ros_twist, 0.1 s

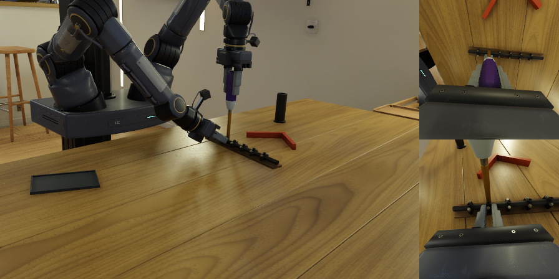R 471 106 23, 14 84 -53, 99 -16 0, 11. L 478 131 176, -1 -1 -100, 99 -16 -1, 31. Base. Camera 1265 -798 397, -65 70 -30, 72 69 5

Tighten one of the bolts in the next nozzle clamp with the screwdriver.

right_twist: {linear: {x: 0.000, y: 0.000, z: 0.000}, angular: {x: 0.00, y: 0.00, z: 0.00}}
right_gripper: {position: 0.008}
left_twist: {linear: {x: 0.000, y: 0.000, z: 0.000}, angular: {x: 0.00, y: 0.00, z: 0.00}}
left_gripper: {position: 0.000}
cmd_vel: {linear: {x: 0.000, y: 0.000}, angular: {z: 0.00}}
